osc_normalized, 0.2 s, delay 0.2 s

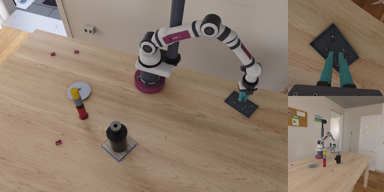R -19 493 49, -8 8 -99, -37 92 11, 13. Camera 844 283 1118, -54 -20 -82, -34 94 -1

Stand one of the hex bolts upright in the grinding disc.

[-0.039, 0.020, -0.001, 0.015, -0.077, 0.283, 0.67]
